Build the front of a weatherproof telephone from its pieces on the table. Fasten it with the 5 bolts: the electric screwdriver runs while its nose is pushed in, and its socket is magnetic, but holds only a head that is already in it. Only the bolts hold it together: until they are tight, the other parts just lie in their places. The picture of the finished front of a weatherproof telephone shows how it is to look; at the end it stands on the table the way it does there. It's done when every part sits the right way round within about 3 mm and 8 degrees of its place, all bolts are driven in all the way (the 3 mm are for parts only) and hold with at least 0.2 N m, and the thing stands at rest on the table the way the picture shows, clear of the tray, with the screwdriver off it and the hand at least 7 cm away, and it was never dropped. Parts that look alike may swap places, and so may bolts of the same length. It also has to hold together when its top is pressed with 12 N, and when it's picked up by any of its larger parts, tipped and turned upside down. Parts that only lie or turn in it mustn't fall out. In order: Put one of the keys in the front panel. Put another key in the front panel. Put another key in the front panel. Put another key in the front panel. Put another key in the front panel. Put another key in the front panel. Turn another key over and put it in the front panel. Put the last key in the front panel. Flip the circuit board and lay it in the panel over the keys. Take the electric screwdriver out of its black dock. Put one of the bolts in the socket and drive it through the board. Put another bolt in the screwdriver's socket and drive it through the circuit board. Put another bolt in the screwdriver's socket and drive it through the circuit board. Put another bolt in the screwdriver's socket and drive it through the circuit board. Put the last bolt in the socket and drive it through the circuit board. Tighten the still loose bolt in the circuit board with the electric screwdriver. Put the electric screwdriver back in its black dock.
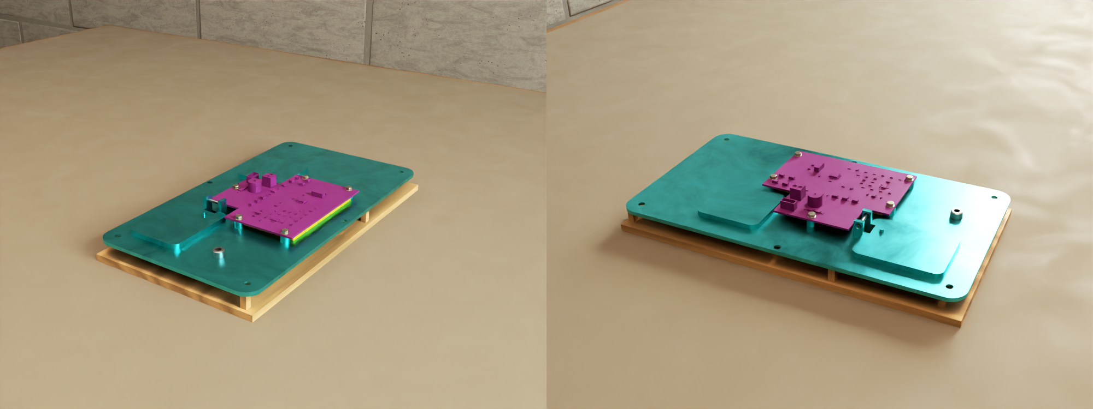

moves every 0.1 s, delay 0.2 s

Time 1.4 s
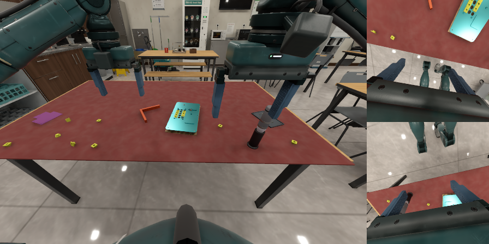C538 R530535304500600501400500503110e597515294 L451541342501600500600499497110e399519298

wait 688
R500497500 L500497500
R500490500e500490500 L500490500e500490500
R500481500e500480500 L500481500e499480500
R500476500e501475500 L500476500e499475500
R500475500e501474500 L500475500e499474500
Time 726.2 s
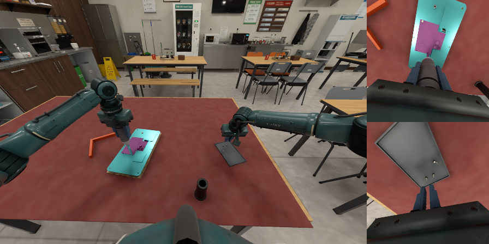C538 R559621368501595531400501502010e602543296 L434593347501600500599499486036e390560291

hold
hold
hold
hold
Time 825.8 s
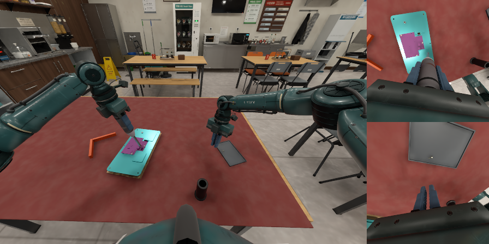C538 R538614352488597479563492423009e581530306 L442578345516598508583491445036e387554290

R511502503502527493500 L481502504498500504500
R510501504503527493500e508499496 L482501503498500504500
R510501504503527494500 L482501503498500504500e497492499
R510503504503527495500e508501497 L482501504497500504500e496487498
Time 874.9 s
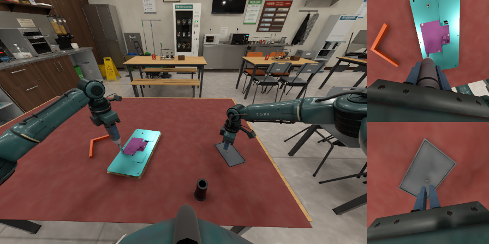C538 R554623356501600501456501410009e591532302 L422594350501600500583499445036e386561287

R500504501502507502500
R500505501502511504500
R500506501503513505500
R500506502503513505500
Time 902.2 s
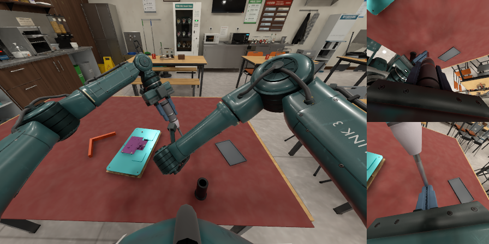C538 R503600343526556578589454504002e545520308 L487572353546585472575480563036e419544310

L500500500519536489500
L500500500521539488500
L500500500521538488500
L500500499520537488500e500501500
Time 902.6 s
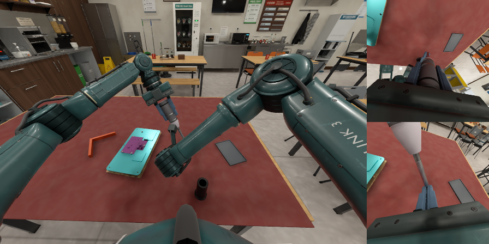C538 R503600343525555579589454504000e545520308 L487572353546584472589458518036e419546310

L500500499517531490500
L500500499512523494500
L500500500507514496500
hold
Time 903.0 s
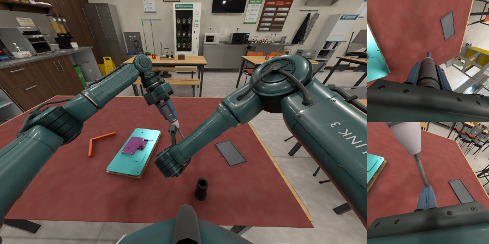C538 R503601343525555579589454504000e545520308 L487573353546585473575447461036e419547310

hold
hold
hold
hold
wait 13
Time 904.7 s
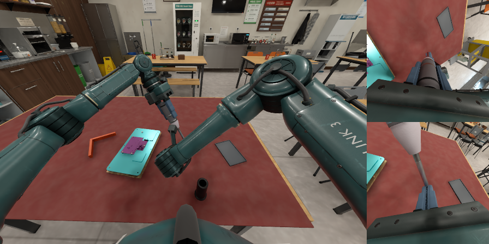C538 R503601343525555579589454504002e545520308 L487573353546585473570447453036e420548310

hold
hold
R500500500501500500515
R500500500501500500514
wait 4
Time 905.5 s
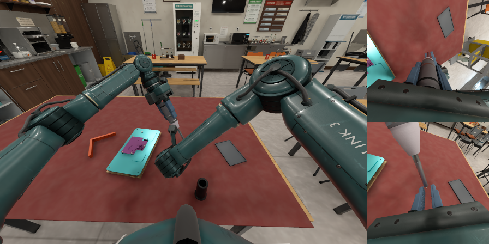C538 R503601343525555580589454503016e544521308 L487573353545585472571447453036e420548310

hold
hold
hold
hold
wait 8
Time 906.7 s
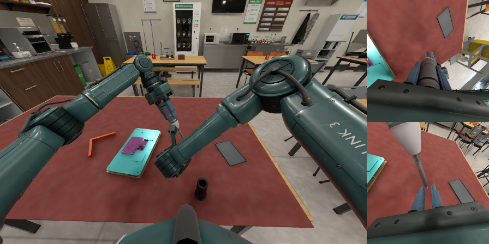C538 R503601343525555580589454503016e544521308 L487573353545585472571447453036e420548310

hold
hold
hold
hold
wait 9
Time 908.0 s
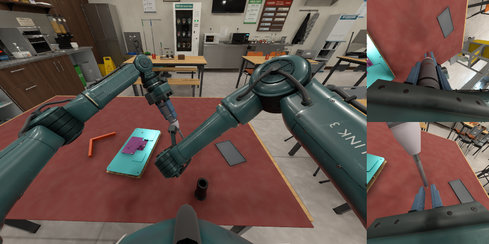C538 R503601343525555580589454503016e544521308 L487573353545585472571447453036e420548310

hold
hold
hold
hold
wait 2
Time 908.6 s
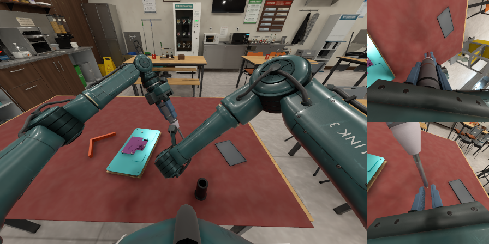C538 R503601343525555580589454503016e544521308 L487573353545585473571447453036e420548310

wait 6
R501501499
R502503499 L500498500
R503504498499500499500 L499497500
R505505497 L498496500
R512505496496502500500 L496495502500499500500
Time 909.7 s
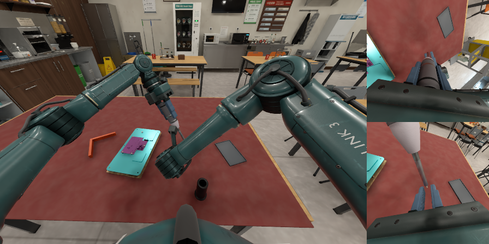C538 R503601343525555580589454503016e544521308 L487573353545585472571447453036e420548310

R519505495492503500500 L493496504500498501500
R528503494487504499500e526490499 L487498507500494504500
R535502492483506499500 L480500509500490507500
R541501490479506501500 L472502512501486509500
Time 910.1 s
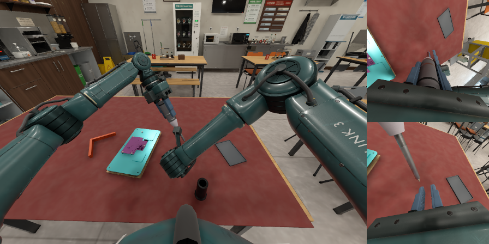C538 R508604341527560575589454505016e549521308 L485571354545585473572447454036e419547310

R545501488476506502500 L465505516502483512500
R544500485476504504500 L460507518501480514500e484490495
R542499483477502506500e557493481 L456507519501477515500
R542496482479501508500 L455507519502476515500
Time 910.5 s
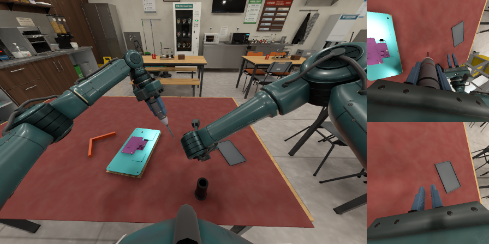C538 R526604337532580551590457511016e569515306 L473573360537591483586459470036e414544309

R541494482481501510500 L456506519502477515500
R541495481482499512500e562514466 L459510517501479514500
R540492482485498512500 L464509514501482513500
R535493483489498511500 L471508510501485511500
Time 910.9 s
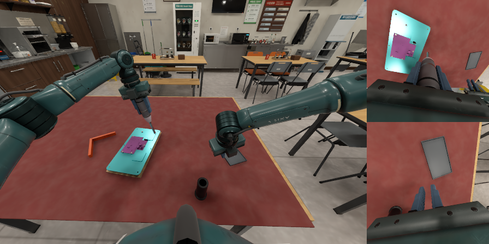C538 R545602329522595521594474520016e595514295 L453576368518598495598482503036e409539307

R526494487492498509500 L479507507501489507500
R518495491494499506500 L487505505501494504500
R512497495497499504500 L494504502500497502500
R506498497499500502500 L498502500500499501500
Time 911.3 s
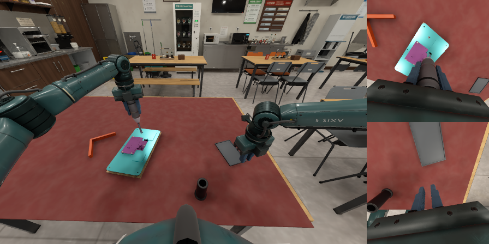C538 R560600322505600504596494526016e615520279 L440581373503600499596497526036e408539306

hold
hold
hold
L501499500
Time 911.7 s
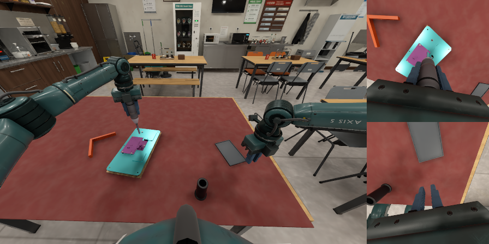C538 R563599320500600501596499527016e619522275 L438582374501600500596499529036e408539306

hold
hold
hold
hold
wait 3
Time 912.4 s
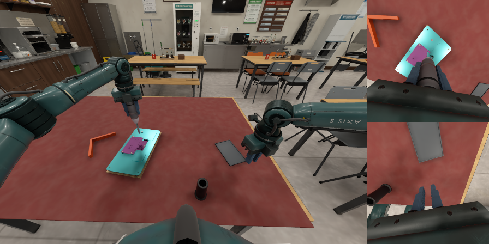C538 R563599320501600501596499527016e619522275 L439583374501600500596499529036e408539306

hold
hold
hold
hold
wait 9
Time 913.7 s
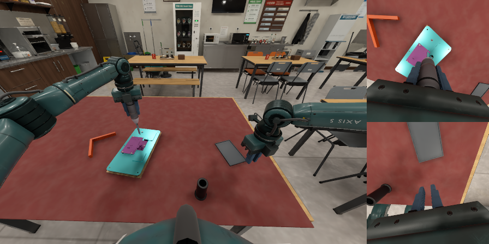C538 R563599320501600501596499527016e619522275 L439583374501600500596499529036e408539306

hold
hold
hold
hold
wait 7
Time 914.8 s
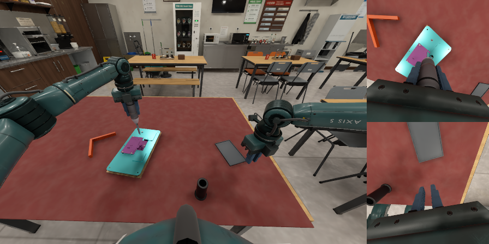C538 R563599320501600501596499527016e619522275 L439583374501600500596499529036e408539306

hold
hold
hold
hold
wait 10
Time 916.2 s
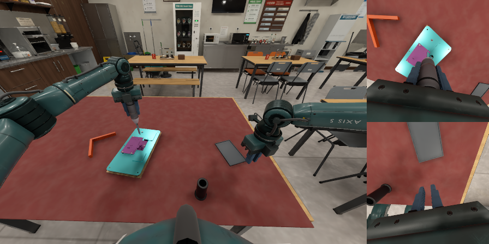C538 R563599320501600501596499527016e619522275 L439583374501600500596499529036e408539306

hold
hold
hold
hold
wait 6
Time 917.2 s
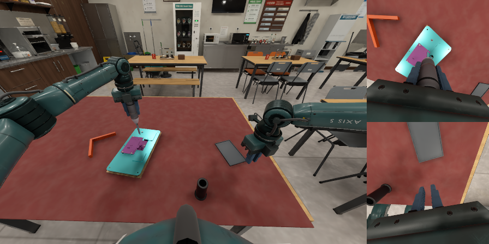C538 R563599320501600501596499527016e619522275 L439583374501600500596499529036e408539306

hold
hold
hold
hold
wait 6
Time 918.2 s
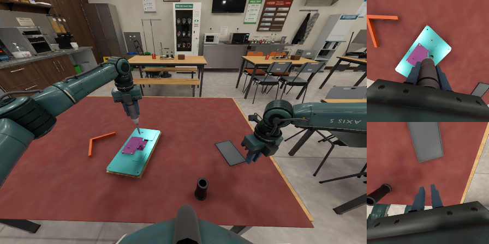C538 R563599320501600501596499527016e619522275 L439583374501600500596499529036e408539306

hold
hold
hold
hold
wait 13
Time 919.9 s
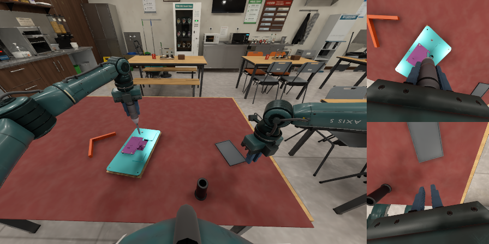C538 R563599320501600501596499527016e619522275 L439583374501600500596499529036e408539306

hold
hold
hold
hold
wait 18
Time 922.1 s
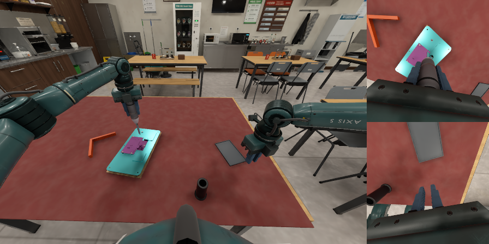C538 R563599320501600501596499527016e619522275 L439583374501600500596499529036e408539306

hold
L500500500
L500503500
L500506499
L500508499
L500508500
L501507500
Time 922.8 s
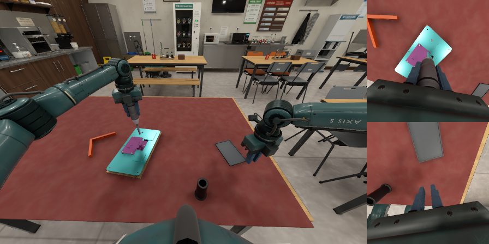C538 R563599320501600501596499527016e619522275 L439584374501600500596499529036e408540306

L500505499
L500502499
L500500500
hold
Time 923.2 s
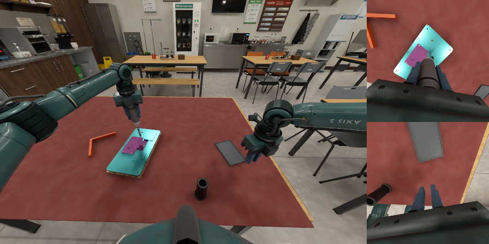C538 R563599320501600501596499527016e619522275 L439588374501600500596499529036e408542306

hold
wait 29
L500501500
L500504500
L500506500
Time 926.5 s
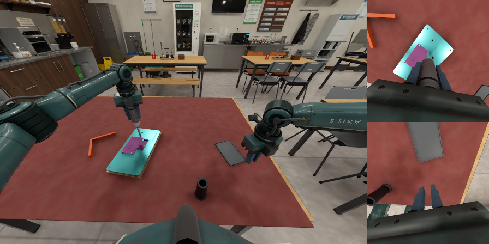C538 R563599320501600501596499527016e619522275 L439588374501600500596499529036e408542306

L500507500
L500507500
L500503500
L500504500
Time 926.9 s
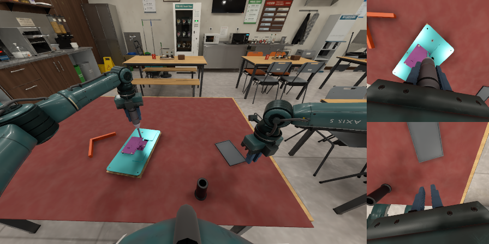C538 R563599320501600501596499527016e619522275 L439591374501600499596499529036e408543306

L499505500
L499506500
hold
hold
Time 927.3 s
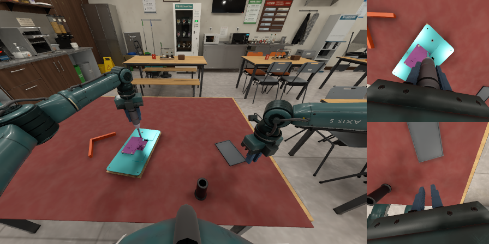C538 R563599320501600501596499527016e619522275 L439591374501600500596499529036e408544306

hold
hold
hold
L500505500e505523500
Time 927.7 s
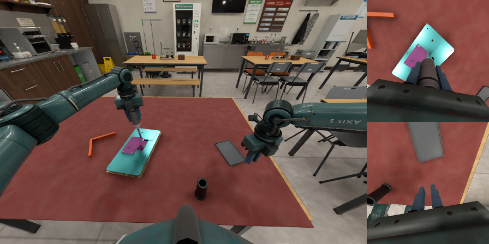C538 R563599320501600501596499527016e619522275 L439591374501600500596499529036e408544306

L500506500
hold
hold
L499506500
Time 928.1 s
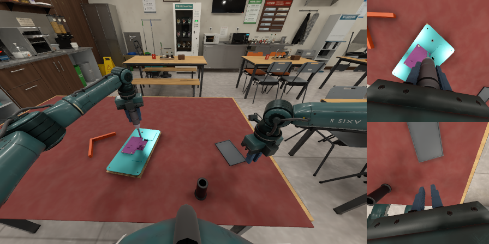C538 R563599320501600501596499527016e619522275 L439591374501600500596499529036e409549306

hold
L500506501
L500506501
L500507500
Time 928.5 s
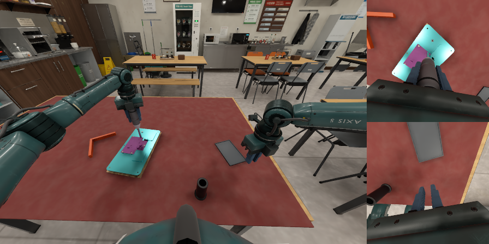C538 R563599320501600501596499527016e619522275 L439591374501600500596499529036e409549306

hold
hold
L499507501500500500500
hold
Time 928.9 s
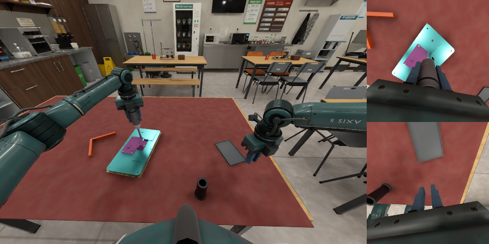C538 R563599321501600501596499527016e619522275 L439592374501600500596499529036e409549306

hold
L500507500
hold
hold
